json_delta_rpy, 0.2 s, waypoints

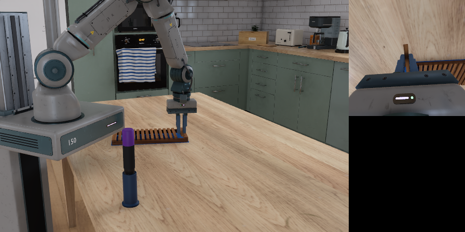R 320 381 74, 0 0 -100, -82 -57 0, 11. Base. Camera 910 -866 513, -43 86 -27, 90 45 0

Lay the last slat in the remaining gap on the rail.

{"arm": {"position": {"x": -25.2, "y": 43.2, "z": -8.0}, "rotation": {"roll": 0.1, "pitch": 0.0, "yaw": -0.5}, "grip": 0.08}, "base": {"forward": 0.3, "left": 0.0, "turn_left": 0.0}}
